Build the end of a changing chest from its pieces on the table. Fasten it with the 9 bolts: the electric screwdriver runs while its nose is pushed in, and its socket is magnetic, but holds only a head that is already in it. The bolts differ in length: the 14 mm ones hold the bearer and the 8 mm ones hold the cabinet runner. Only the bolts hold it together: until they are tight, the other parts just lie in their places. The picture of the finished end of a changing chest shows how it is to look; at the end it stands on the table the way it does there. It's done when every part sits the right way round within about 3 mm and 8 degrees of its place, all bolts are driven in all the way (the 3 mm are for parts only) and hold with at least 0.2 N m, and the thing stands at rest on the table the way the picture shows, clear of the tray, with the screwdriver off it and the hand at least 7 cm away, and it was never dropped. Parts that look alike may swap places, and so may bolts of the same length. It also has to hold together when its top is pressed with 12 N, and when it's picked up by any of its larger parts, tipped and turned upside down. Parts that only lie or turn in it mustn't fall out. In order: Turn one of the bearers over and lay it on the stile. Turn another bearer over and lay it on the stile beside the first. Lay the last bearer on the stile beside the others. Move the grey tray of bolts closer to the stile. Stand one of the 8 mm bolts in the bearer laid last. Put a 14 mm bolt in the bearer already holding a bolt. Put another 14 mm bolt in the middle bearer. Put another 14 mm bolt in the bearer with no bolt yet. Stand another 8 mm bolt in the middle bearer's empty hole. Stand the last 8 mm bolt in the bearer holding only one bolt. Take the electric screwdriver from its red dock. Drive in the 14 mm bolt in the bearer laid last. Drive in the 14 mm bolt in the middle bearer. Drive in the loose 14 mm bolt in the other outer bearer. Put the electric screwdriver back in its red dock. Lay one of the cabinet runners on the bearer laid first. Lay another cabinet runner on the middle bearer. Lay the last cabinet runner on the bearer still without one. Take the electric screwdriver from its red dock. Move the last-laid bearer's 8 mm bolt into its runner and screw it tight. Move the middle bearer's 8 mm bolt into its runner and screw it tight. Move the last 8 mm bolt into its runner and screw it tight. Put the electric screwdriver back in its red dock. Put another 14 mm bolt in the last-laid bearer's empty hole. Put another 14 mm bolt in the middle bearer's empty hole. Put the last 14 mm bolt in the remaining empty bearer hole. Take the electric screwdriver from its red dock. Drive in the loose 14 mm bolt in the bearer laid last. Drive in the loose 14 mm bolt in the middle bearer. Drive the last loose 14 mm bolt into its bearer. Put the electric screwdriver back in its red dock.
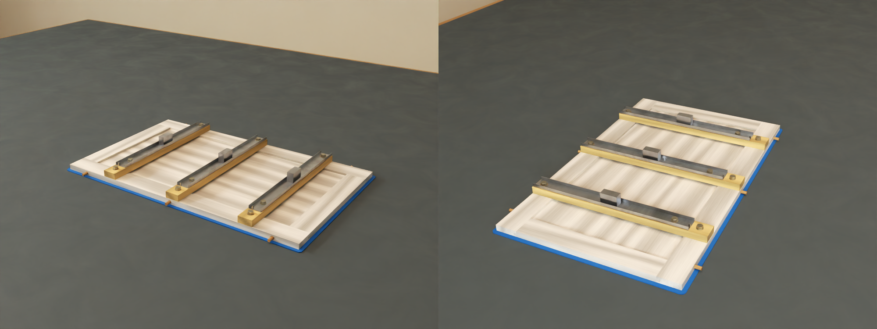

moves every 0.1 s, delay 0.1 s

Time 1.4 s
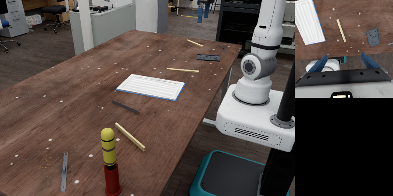C530 R572573578500600501547499588110e617500498

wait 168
R500499500
R500494500e500494500
R500486500e500486500
R500477500e500477500
R500472500e500471500
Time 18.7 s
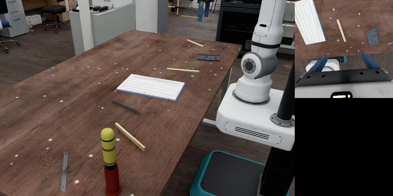C530 R572570578500600501547499588110e617497498

R500470500e500467500
R500470500e500466501
R500473500e500466501
R500479500e499470501
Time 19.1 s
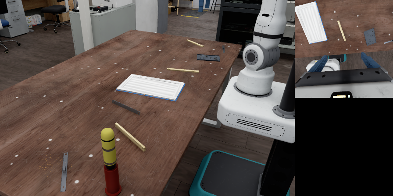C530 R572558578500600501547499588110e617487498

R500487500e499477501
R500495500
hold
hold
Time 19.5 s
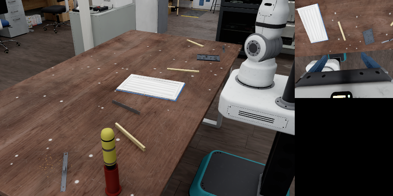C530 R572552578499600501547499588110e617479498

hold
hold
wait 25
R499500500 B500500504
R497500498500499500500 B500500511
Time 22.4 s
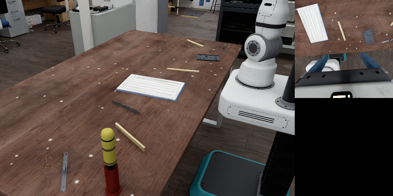C530 R572552578500600501547499588110e617479498

R493500495500498500500 B500500520
R490500492500496500500 B500500531
R487500490500495500500 B500500541
R486500489500495500500 B500500551
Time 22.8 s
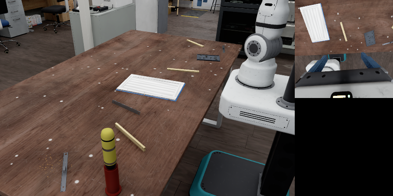C530 R567552575500600501542499591110e617479497

R486500488500496500500 B500500561
R486500487500495500500 B501500572
R486500486500495500500 B501501581
R488500487500495500500 B501501588
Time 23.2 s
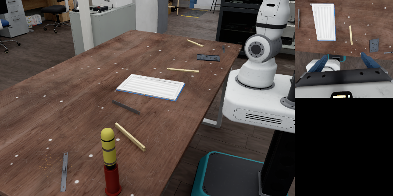C530 R553552562500600501525499597110e616479495

R490500488500496500500 B500501596
R491500487499496501500 B500502605
R493499486499496501500 B500502611
R494500488500497500500 B500503614
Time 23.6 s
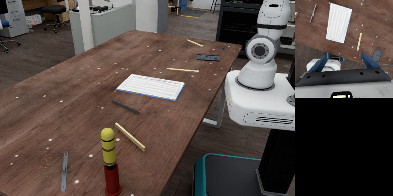C530 R538552542499600501501499600110e616479493

R496500490500497500500 B500503618
R497500492 B500504620
R499499494500498500500 B500505623
R499500493 B501506625
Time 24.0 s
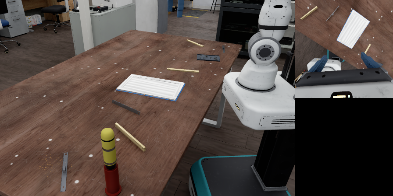C530 R527552515499600500474500597110e616479490

R499501493500499500500 B500505627
R501500497 B501505629
R501499498 B502509623
R499500495 B501507618
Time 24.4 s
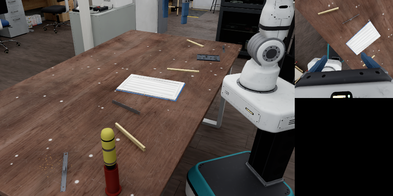C530 R525552486499600500448500586110e616479486

R500500507500501500500 B499505618
R502498511 B504510611
R498502499500502500500 B504509596
R494501515500505500500 B501503582
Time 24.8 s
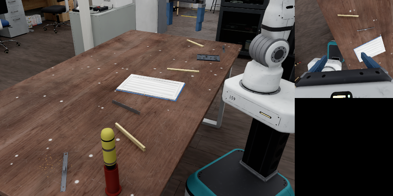C530 R531552455499600500427499568110e618479481

R493498530499506500500 B502507581
R494501508500504500500 B501509575
R494502505501503500500 B497504567
R494498520499503500500 B497506566
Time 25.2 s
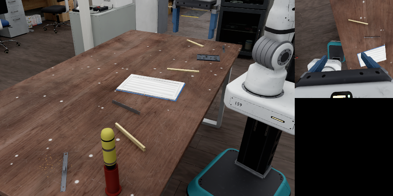C530 R535553439499600500419499558110e619479478

R497499507500503500500 B498509558
R498501500501503500500 B497507552
R494499515 B497507548
R495499512500503500500 B498509538
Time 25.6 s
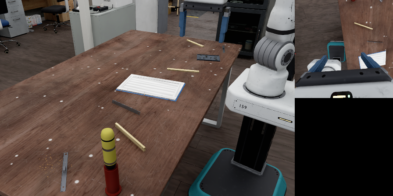C530 R540552432499600500413500550110e620479477

R495501505500503500500 B497509532
R493500512500503500500 B498508525
R493500513500504500500
R493501508500504500500
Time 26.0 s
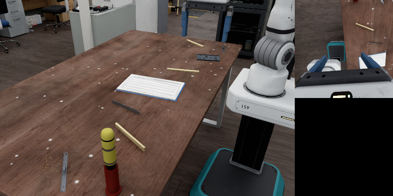C530 R541552431499600499412500548110e620479476

R493500511500503500500
R495499511500502500500
R498500505500502500500
hold
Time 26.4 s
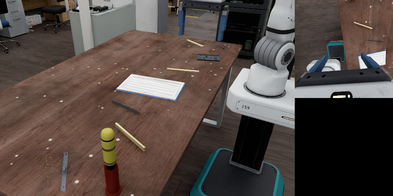C530 R539552434499600499414500551110e620479476

R499500502
hold
hold
hold
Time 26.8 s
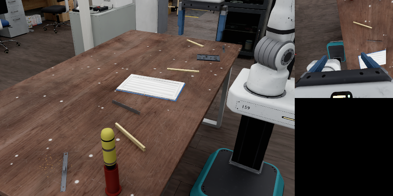C530 R538552435499600499415500552110e620479476

B500500500
hold
hold
hold
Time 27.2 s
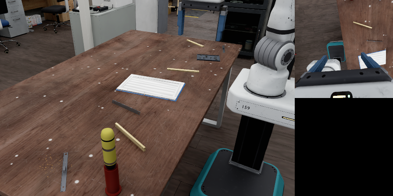C530 R538552435499600499415500552110e620479476

B498500500
B492500501
B485500502
R502499501 B478500503
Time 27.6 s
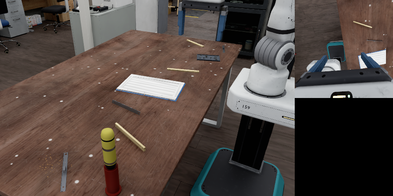C530 R539553436500600499415500552110e621479477

R502499499 B471500505
R502500498500499500500 B464500507
R502499498 B457499509
R502500498500499500500 B452499512
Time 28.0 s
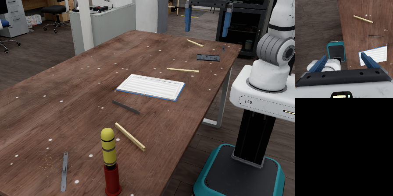C530 R546552447499600499414500551110e627479487

R502500497500499500500 B448498515
R503500497500498500500 B445498517
R503499497 B442498518
B440497518
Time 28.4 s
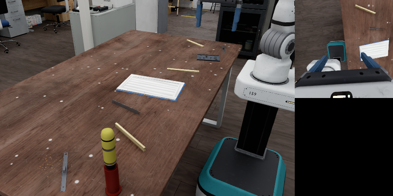C530 R559552463500600500413500549110e638479505

R500500499 B440497518
B442497516
R498500500 B444497514
R498500503 B446496512
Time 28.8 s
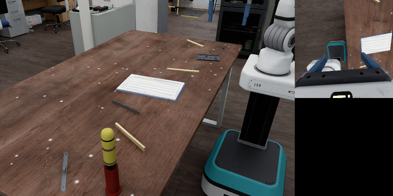C530 R573552480500600499411500546110e650479525

R497500504500501500500 B450496510
R497500503 B455497507
R496500502500501500500 B461497503
R496500504500501500500 B468496501
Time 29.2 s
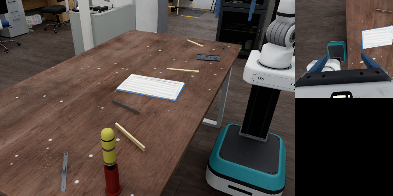C530 R583552496500600499410500544110e660479543

R496501504500502500500 B475497498
R496501503500502500500 B482496495
R496501504 B490496494
R497500503500501500500
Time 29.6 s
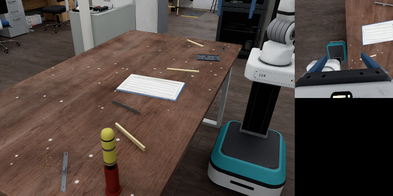C530 R587552506499600499411500545110e665479552

hold
hold
hold
R501499500
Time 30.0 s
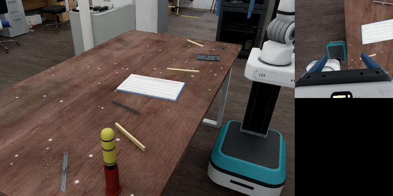C530 R586552507500600499411500546110e665479553

hold
hold
hold
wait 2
B500500500
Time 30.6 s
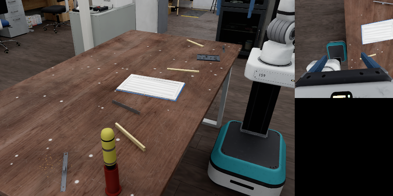C530 R586552507499600499411500546110e665479553

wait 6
R500500502500501500500
R499499509500504500500
R498500518500509500488
R496505531500516500500
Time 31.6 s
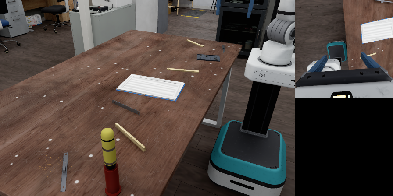C530 R586552509499600499413500549110e666479553

R495511539500521500474
R494515543500523500500
R494517542501522500469
R494518539501520500500
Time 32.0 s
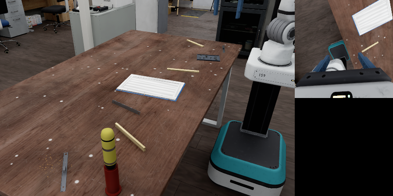C530 R584557524500600499431501572087e669479555

R495519536501519500473
R495521536501519501500
R495525536501520500478
R495528539501521500500
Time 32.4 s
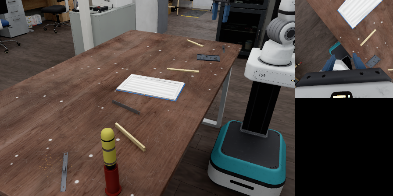C530 R582565539499600499453500588051e670479555

R494532541500521500488
R495535542500521501500
R496539540501521500500
R495542537501519500500
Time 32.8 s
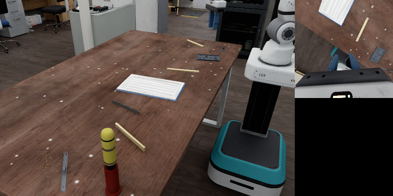C530 R579579556499600499481501598035e664479554

R493544534501518500500
R493545531501516501500
R494546528501514501500
R495548523501512500500
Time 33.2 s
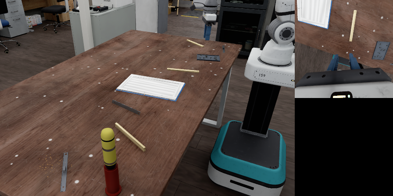C530 R577597569499600500506500600035e652480557

R496549519501511500500
R498551513500509500500
R500552509500506500500
R500549506500504500500
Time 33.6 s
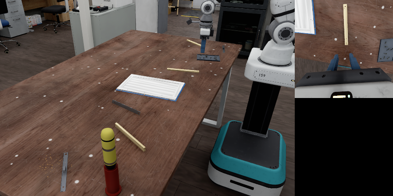C530 R576617577500600500520500598035e635485562

R500543505
R500531503501501501500
R500520502
R499509500
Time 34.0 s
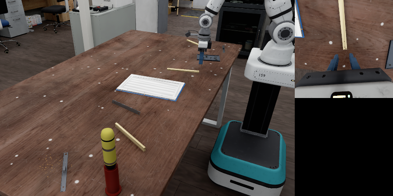C530 R576633579499600501523499597035e620492567

R500503500500500500500
hold
R500499500
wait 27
R500506501
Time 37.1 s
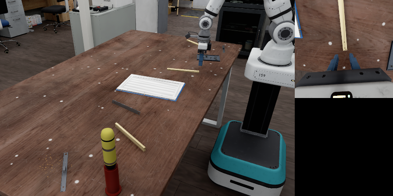C530 R576634579499600501523499597035e618493567

R500514502
R499522502
R498525501
R499522501
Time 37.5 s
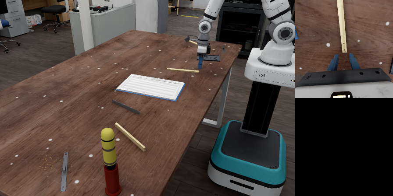C530 R575640579500600501523499597035e614496569

R500517502
R500512502
R500508500
R499504500
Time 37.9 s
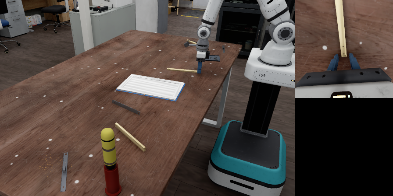C530 R575647580499600501523499597035e607501571

hold
R500500500
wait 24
R500500500500500500497
R500500500500500500509
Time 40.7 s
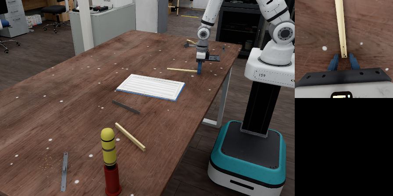C530 R575648580499600501523499597035e606502571

hold
R500500500500500500497
hold
hold
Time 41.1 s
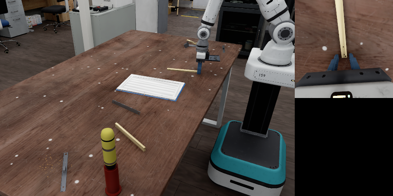C530 R575648580499600501523499597034e606502571

R500500500500500500497
hold
R500500500500500500497
hold
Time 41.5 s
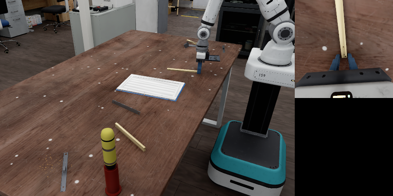C530 R575648580499600501523499597026e606502571

R500500500500500500497
hold
R500500500500500500497
hold
